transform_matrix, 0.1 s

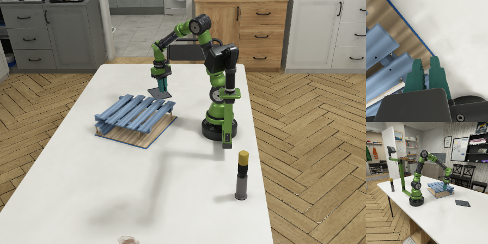R 287 -181 136, -5 5 -100, -73 -68 0, 11. Camera 27 1501 971, 8 -85 -52, -100 -8 -3
matrix: 0.676 -0.735 -0.053 0.287 -0.733 -0.678 0.054 -0.181 -0.075 0.003 -0.997 0.136; gripper: 0.011

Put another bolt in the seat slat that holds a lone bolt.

matrix: 0.472 -0.881 -0.020 0.286 -0.881 -0.473 0.033 -0.196 -0.039 0.002 -0.999 0.133; gripper: 0.014
